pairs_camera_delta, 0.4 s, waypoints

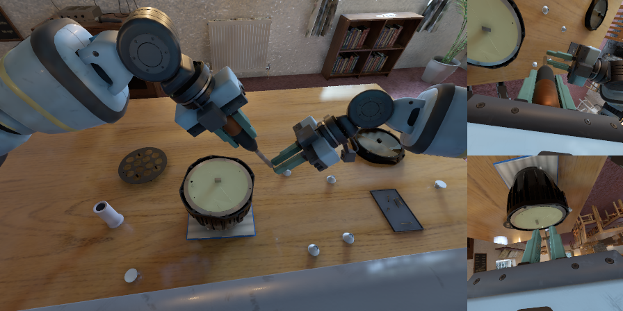R 107 23 475, -71 53 47, 12 75 -65, 16. L 16 -38 386, 57 48 67, 81 -45 -37, 30. Base. Camera 627, 0 -66 -75

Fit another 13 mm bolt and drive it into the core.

R: position x=+58 y=-3 z=+2 rotation rx=+2.0 ry=+0.4 rz=-4.4 | L: position x=-18 y=-23 z=+46 rotation rx=-1.7 ry=-11.0 rz=+9.7 grip=-30
